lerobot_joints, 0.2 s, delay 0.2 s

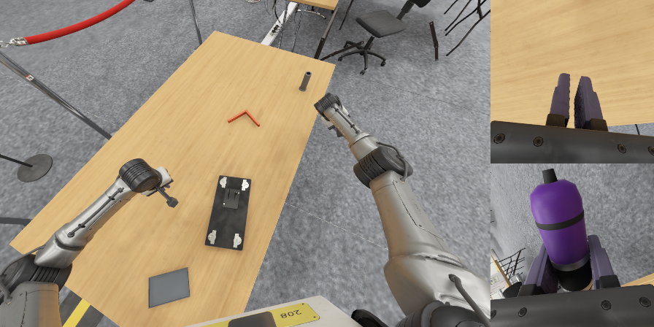R joints 58 34 -60 42 22 -94 5, 615 -541 889, -16 -69 -71, -11 73 -68, 36. L joints 38 49 -52 117 50 -97 79, 456 264 918, 16 7 -98, -43 90 -1, 10. Torso joints 392. Base. Head -10 65. Camera 219 -10 1518, 41 -7 -91, -18 -98 0
{"right_j1.pos": 58.2, "right_j2.pos": 33.6, "right_j3.pos": -59.6, "right_j4.pos": 42.4, "right_j5.pos": 21.8, "right_j6.pos": -93.6, "right_j7.pos": 4.7, "right_grip.pos": 38, "left_j1.pos": 37.8, "left_j2.pos": 48.7, "left_j3.pos": -51.6, "left_j4.pos": 117.0, "left_j5.pos": 49.6, "left_j6.pos": -97.0, "left_j7.pos": 78.5, "left_grip.pos": 11, "t1.pos": 392.0, "forward.pos": 0.0, "left.pos": 0.0, "turn_left.pos": 0.0, "pan.pos": -10.2, "tilt.pos": 65.5}

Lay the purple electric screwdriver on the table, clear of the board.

{"right_j1.pos": 62.5, "right_j2.pos": 26.7, "right_j3.pos": -54.4, "right_j4.pos": 25.5, "right_j5.pos": 32.7, "right_j6.pos": -99.4, "right_j7.pos": 19.8, "right_grip.pos": 0, "left_j1.pos": 37.8, "left_j2.pos": 48.7, "left_j3.pos": -51.6, "left_j4.pos": 117.0, "left_j5.pos": 49.6, "left_j6.pos": -97.0, "left_j7.pos": 78.5, "left_grip.pos": 11, "t1.pos": 392.3, "forward.pos": -0.1, "left.pos": -0.1, "turn_left.pos": 0.0, "pan.pos": -10.2, "tilt.pos": 65.5}
